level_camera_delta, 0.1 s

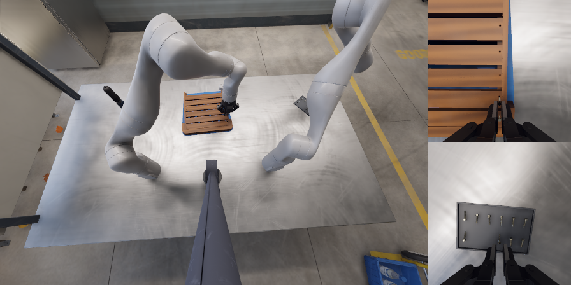R 606 746 543, 0 100 0, 71 0 -71, 10. L 76 727 473, 0 100 -1, 99 0 11, 5. Camera 800, 0 93 36, 100 0 0

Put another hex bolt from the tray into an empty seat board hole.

R508514507499503500500 L499505501500500500495
